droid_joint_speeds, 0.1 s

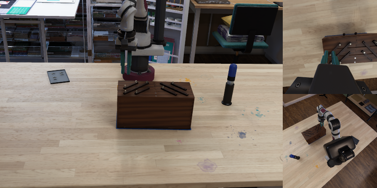R joints 13 24 91 -22 80 158, 396 -90 219, -4 1 -100, 22 97 0, 11. Camera 1669 -161 808, -87 9 -48, 8 100 4

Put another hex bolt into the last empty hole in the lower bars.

[0.55, 0.13, -0.06, -0.01, -0.02, -0.10, 0.86]
